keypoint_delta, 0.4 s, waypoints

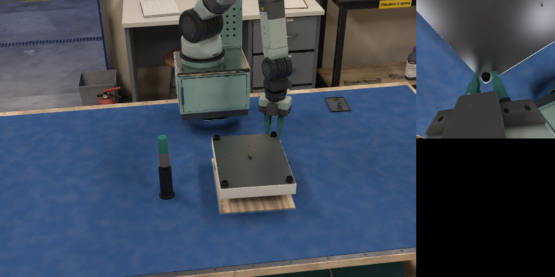R 189 912 1540, -1 100 0, -93 -1 37, 30. Camera 1024, -1 52 85, 100 3 0

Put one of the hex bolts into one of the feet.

R593494590505499508526499527
